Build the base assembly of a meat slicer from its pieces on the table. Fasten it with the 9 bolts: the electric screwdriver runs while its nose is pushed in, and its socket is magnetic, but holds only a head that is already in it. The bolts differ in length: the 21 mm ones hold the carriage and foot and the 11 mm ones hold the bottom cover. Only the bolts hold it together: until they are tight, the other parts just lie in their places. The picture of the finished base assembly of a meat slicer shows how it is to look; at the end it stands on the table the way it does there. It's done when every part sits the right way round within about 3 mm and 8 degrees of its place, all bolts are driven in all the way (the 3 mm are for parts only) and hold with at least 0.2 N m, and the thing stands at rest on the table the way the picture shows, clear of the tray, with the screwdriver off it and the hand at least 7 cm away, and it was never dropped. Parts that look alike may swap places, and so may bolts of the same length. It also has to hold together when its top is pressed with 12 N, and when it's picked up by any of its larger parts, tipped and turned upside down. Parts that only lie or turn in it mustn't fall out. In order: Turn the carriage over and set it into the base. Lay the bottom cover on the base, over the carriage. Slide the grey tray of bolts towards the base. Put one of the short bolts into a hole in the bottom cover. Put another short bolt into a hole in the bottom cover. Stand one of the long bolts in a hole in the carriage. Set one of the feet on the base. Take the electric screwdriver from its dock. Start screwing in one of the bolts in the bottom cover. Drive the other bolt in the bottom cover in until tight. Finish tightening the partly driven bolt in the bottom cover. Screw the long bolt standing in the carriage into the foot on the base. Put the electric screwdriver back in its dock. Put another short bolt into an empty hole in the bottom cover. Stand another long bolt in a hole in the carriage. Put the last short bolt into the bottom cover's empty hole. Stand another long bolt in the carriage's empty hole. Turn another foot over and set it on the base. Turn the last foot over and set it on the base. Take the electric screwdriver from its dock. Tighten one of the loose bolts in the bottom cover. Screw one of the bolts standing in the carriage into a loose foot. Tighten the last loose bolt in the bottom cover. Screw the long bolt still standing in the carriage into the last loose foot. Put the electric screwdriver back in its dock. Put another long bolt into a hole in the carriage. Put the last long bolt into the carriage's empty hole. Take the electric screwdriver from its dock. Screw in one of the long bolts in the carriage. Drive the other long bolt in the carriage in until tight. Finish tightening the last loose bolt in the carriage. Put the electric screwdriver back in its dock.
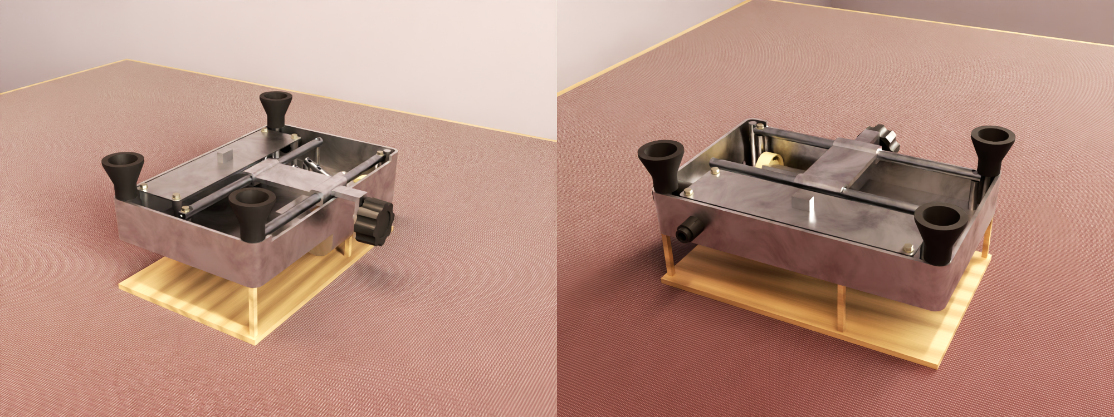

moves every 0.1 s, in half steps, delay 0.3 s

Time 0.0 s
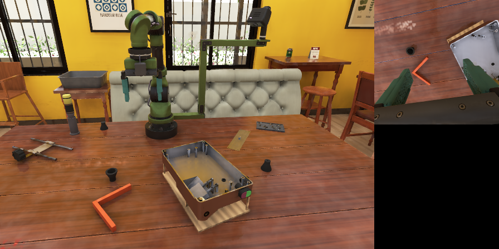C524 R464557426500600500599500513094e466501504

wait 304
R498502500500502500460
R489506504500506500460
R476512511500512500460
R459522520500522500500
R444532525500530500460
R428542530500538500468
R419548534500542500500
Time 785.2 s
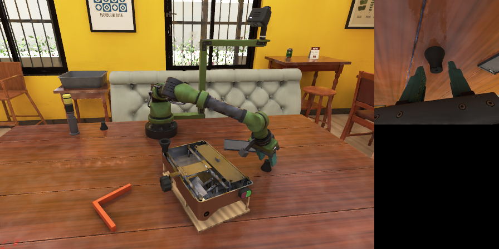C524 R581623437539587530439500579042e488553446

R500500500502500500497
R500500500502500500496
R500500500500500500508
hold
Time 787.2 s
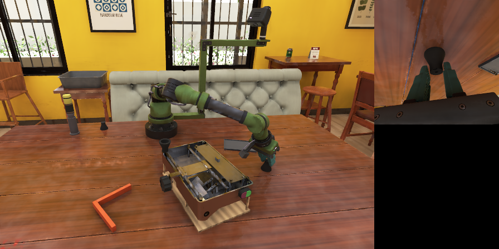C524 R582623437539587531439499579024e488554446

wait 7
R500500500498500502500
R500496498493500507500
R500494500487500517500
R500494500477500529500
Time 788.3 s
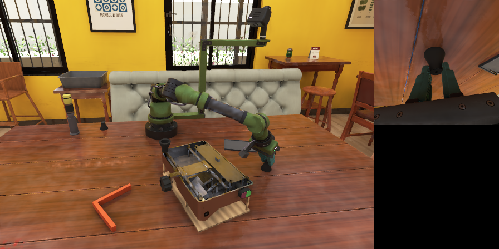C524 R582623437539587531439499579023e488554446

R500496500469500539500
R500498498464500546500
R500500500462500548500
R502500502464500546500
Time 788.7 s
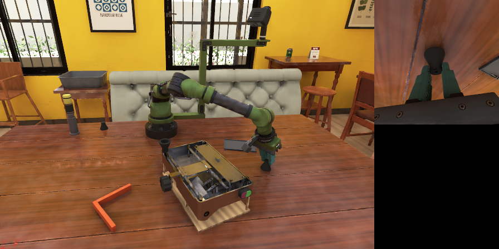C524 R582622437527594521439499580023e495549450

R505502503467500541500
R507508507474500534500
R510510510481500526500
R512512512489500514500
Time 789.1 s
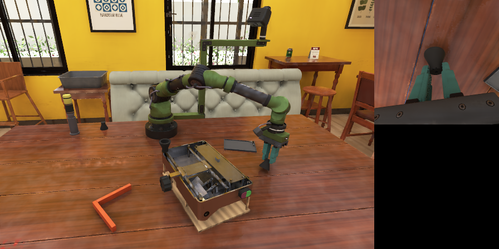C524 R582622437493600495440500580023e514546464

R514516511495498505500
R512520510
R510524508
R507528507
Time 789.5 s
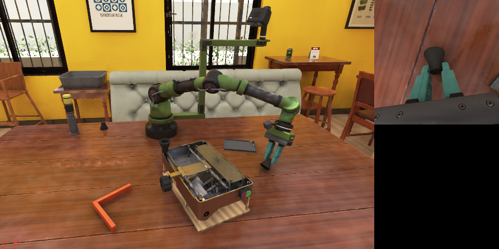C524 R584624439474594480440500580023e527553474

R505528503
R504520501502502500497
R502516502502500500536
hold
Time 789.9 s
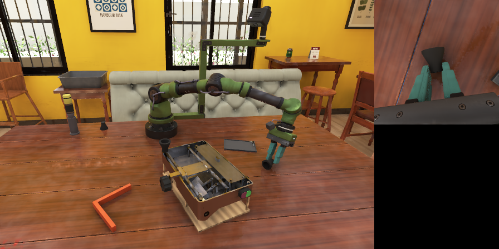C524 R587627442473594479439501579022e530557477

hold
hold
hold
hold
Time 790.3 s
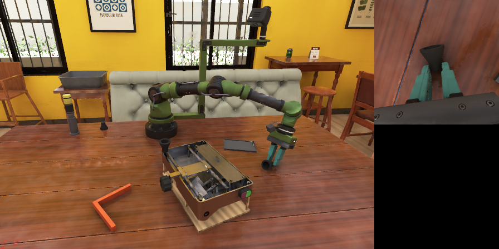C524 R588629442473594479440500580022e531559477

hold
hold
hold
hold
hold
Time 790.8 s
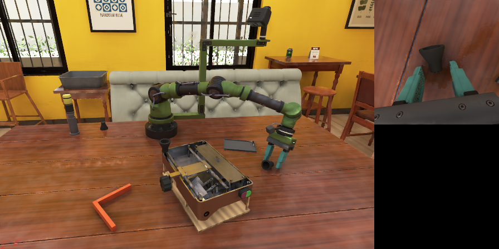C524 R588630442473594480439500580055e531559477

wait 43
R498500498502500498500
R495498495506500491500
R488496490513500483500e456468453
R483494487522500475500
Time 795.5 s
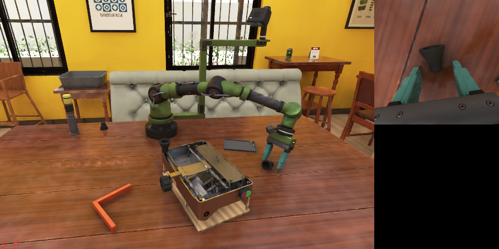C524 R588630442473594480439500579058e531559477

R481492485525500469500
R481492485524502467500
R481494485523500471500
R483498487522500475500
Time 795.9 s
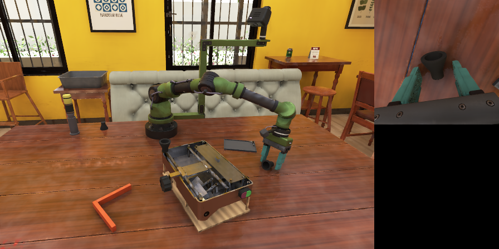C524 R585629439488599491439500579058e522553468

R488500492517500481500
R493500493510500488492
R495500497505500493500
hold
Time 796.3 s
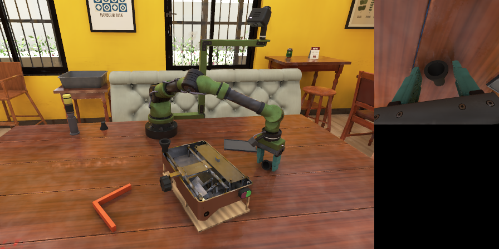C524 R581628437509599508440500580058e506548456

hold
R500500498500500500492
hold
R500500500500500500492
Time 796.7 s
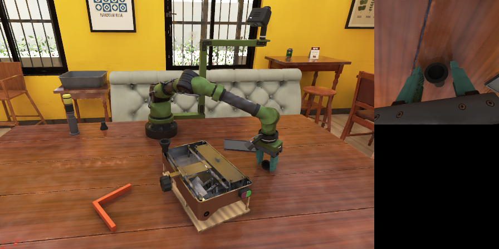C524 R580628436514598511439500579050e501548453

hold
hold
hold
R500500500500500500492
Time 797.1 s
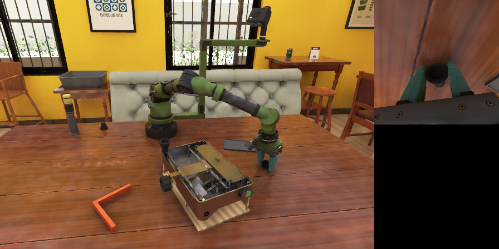C524 R580628436514598511439500579041e501548453

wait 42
R500498500
R500492500
R497480496498500502500
R494466489495500505500
R486456480492496512500
R475446466485494519500
R466438452479492527500
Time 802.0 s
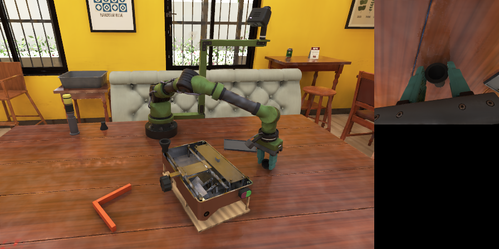C524 R580626436514599510439500579041e501547454

R459434437473490532500
R453436427468488537500
R450440422463486540500
R447444416459486541500
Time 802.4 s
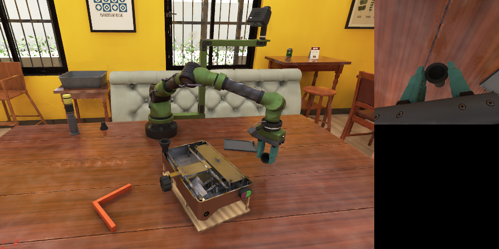C524 R574614428500600500436500577041e505542459

R445450413455486541500
R444458411453484542500
R445466407451484542500e507504505
R448474408453484540500
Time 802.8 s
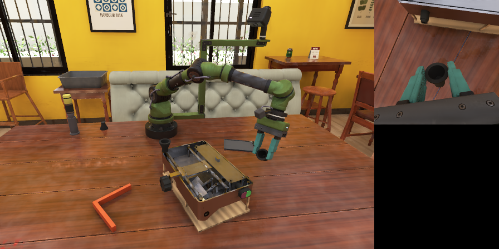C524 R563601411473592473429500570041e512540466

R454486419458486535500
R466494437464488525500
R478500457475492517500
R485502474486496511500
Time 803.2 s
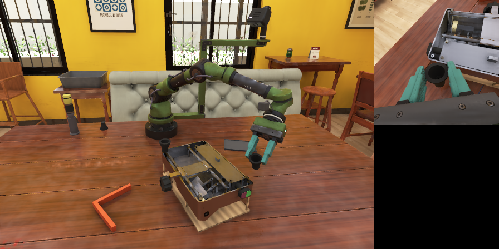C524 R551593391453565440421500561041e514540468

R494502489493498505500
hold
hold
hold
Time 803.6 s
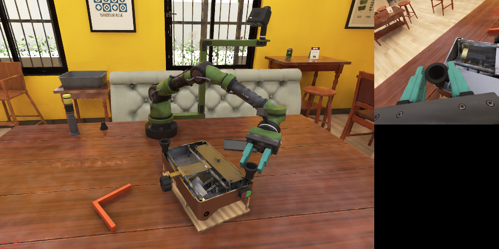C524 R545592381449544426418499557041e515542467

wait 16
R500502500
R500504500
R500508500
R500512498
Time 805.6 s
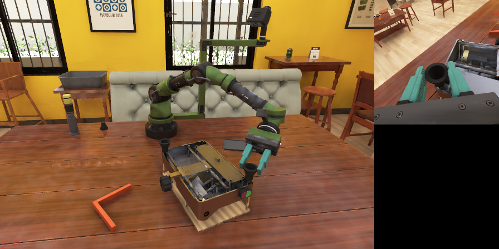C524 R545592381449543425417500556041e515542467

R500512498
R500510500
hold
R502502500
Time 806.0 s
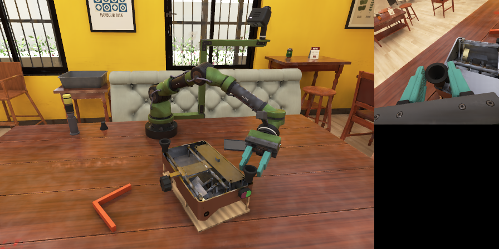C524 R545594381449543425417500556041e515543467

hold
R500500500
hold
hold
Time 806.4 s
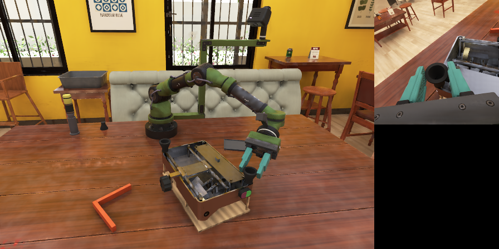C524 R545595380449543425417500556041e515543466

hold
R500502500
R500506500500500500515
hold
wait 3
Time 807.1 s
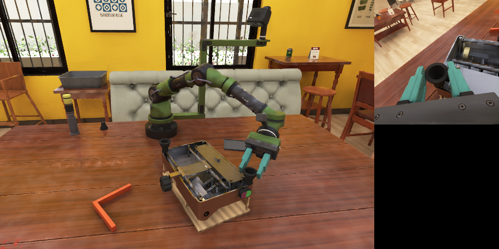C524 R545595380449542425417500556041e516544466

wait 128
R500496500
R500488500
R500474500
R500460500
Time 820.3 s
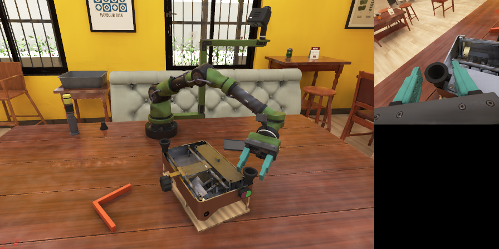C524 R545596380449542425417500556056e516544466

R496450503500504500500
R488444511502510498500
R474450521505522495486
R457460533507538495500
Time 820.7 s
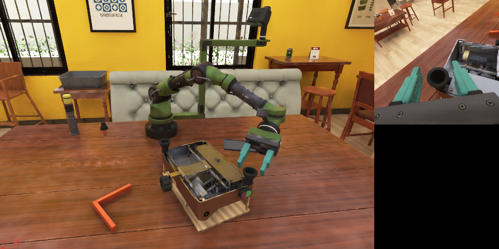C524 R545590381449543425417500556056e515541467

R442476548510554490500
R429490563511566486500
R424498572511574484500
R425502574509576482500e484502483
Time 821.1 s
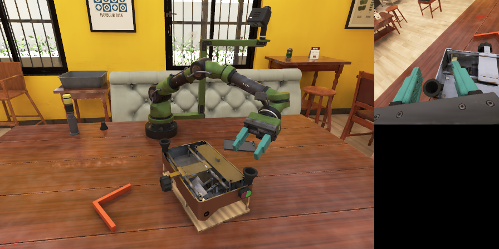C524 R539580385438547437428500570056e515539470

R428506573506578480500
R428508571502578479500
R430510571500578480500
R430510572498578480500
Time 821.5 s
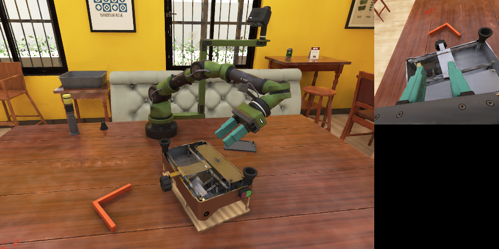C524 R524578400423559478473500596042e514539468

R434510572494578481500
R436510569491578483500
R440512567489578484500
R441512562487576484500
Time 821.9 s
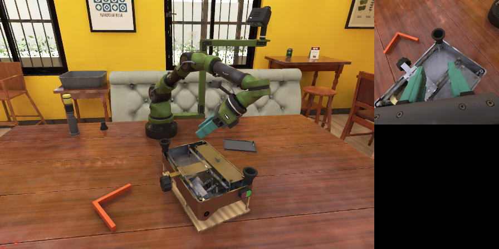C524 R509580416434572522531500595042e502530466

R440512560486576489500
R440512558482578491500
R439512554480578494500
R439514553481576496500
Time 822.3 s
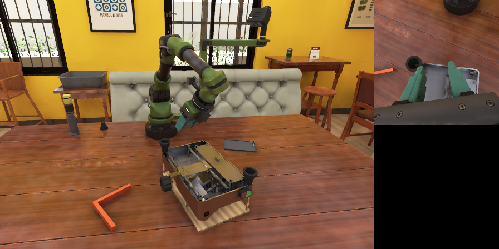C524 R496582430464581545578500562042e482516472

R438514551479574498500
R436514551480574502500
R435514551480576504500
R434514549481576508500
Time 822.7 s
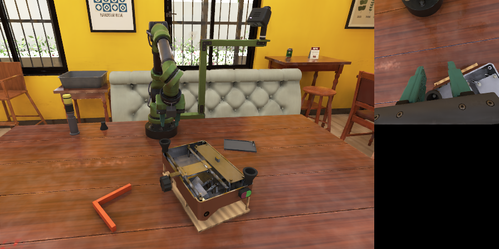C524 R482585443496589545600501508042e471505489

R432514548484574511500
R430514548484574513500
R428514550487574515500
R426514551489574516500
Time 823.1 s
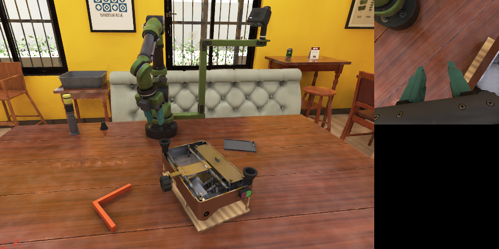C524 R468589455514595526587500451042e466500510

R424514549492574520500
R424516549494574522500
R422518552498574521500
R423518556502574522500
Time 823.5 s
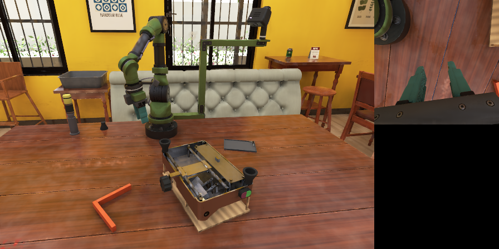C524 R452592466513599507547500411042e467501528

R423518558504574522500
R421516556506574521500
R422516558510574520500
R424518559512576520500
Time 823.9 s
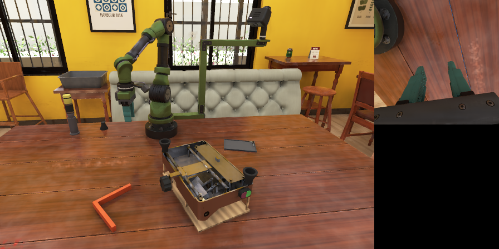C524 R435596478499600501490501400042e473502536

R426518561516576517500
R427520563517574515500
R429522563519574513500
R429524563520574510500
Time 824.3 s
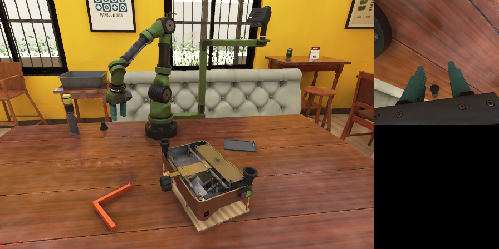C524 R419600491488599511437501422042e474501529

R431526562522574508500
R432526560523574504500e403524411
R438526557522570500500
R446524549520562498500e413544419
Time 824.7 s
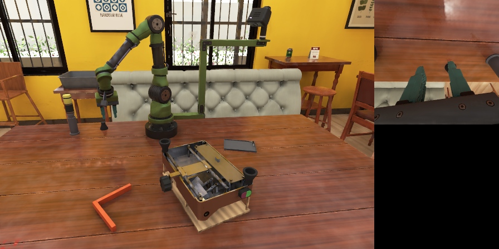C524 R403605505491595531405501470042e461500514

R457520539514548499500
R470514522510530500500e452536452
R484508513506518499500
hold
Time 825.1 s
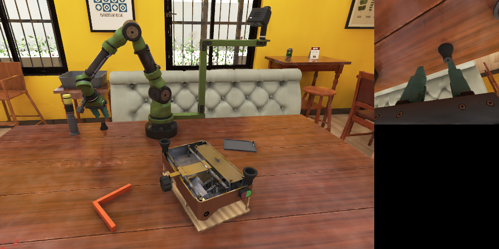C524 R390611518512589545403502524042e440507496

hold
hold
hold
hold
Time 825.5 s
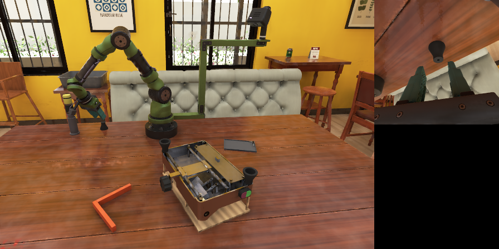C524 R386613521521586546408501539042e433513490

hold
hold
R498500500
hold
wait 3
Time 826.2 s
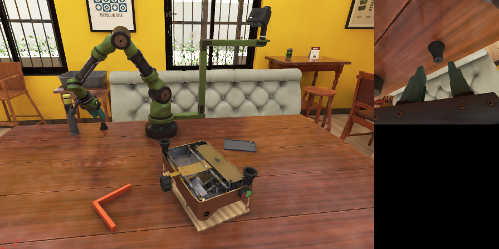C524 R386613521520586546408501539042e433512490

R500504502
R501512506
R504522511
R505530515e485514487
R503534518e484520479
R503532518
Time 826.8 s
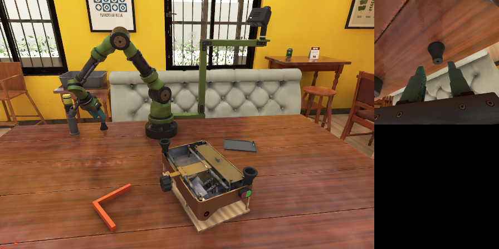C524 R386615522520586546408501539042e433513490

R503524514
R502514508
R501506504
hold
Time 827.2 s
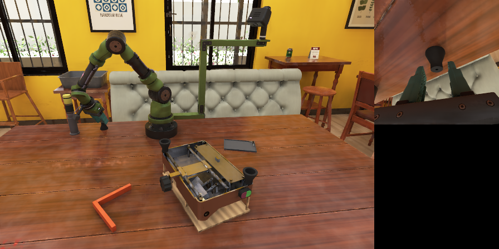C524 R387622526520586546408501539042e429516487

hold
R500500500500500500497
R500500500500500500508
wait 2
R500500500500500500508
hold
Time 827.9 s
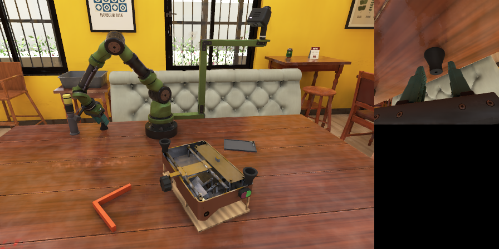C524 R387623527520586546408501539042e428517486

hold
R500500500500500500497
hold
R500500500500500500497
hold
R500500500500500500497
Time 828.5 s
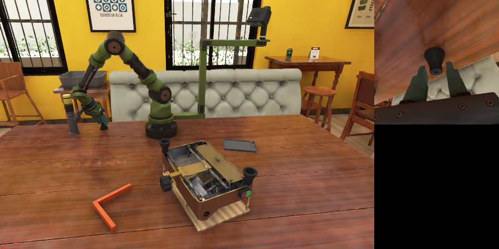C524 R387623527520586546408501539035e428517486

hold
R500500500500500500497
hold
R500500500500500500497
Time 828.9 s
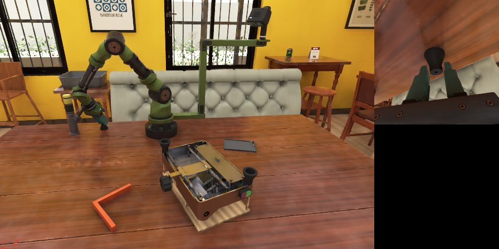C524 R387623527520586546408501539029e428517486

hold
R500500500500500500497
hold
hold
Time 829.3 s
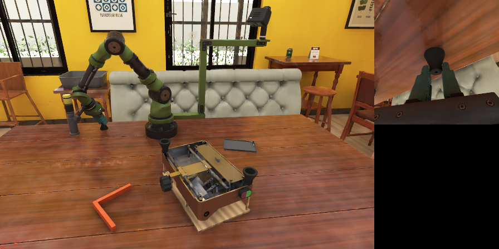C524 R387623527520586546408501539023e428517486

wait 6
R500500498498500500500e503500495
R500498498493500503500e510494500
R501494496483500507500e516484511
R503492485468500512500e528470531
R505494475454500517500e535462546
R505496464447500520500e535462554
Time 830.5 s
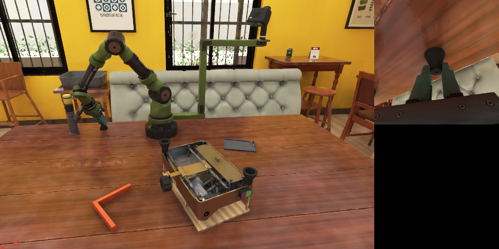C524 R387623526519588544408500539022e428517486

R506500458445500523500e531468555
R506502466447500522500e518478552
R504504481449500520500
R506506497458500516500
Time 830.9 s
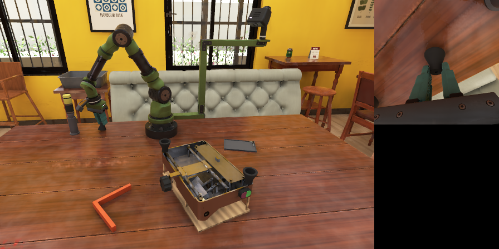C524 R388622521507599514408501538022e435510495

R505510507468500512500e464522481
R504512511481500508500e457526469
R505516513493500503500e463526475
R505520515e465526478
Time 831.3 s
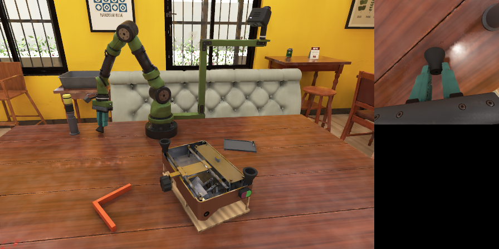C524 R389623516492597477408501539022e436507503

R505524513500498500496e465528478
R506526509500498500508e465528476
R505526503e467528476
R504522499
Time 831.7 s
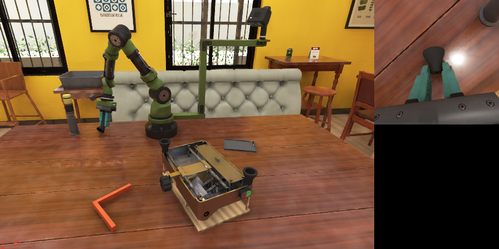C524 R390625520487594468408501539023e429512498

R506514499502498498537e486514489
hold
R500502500
hold
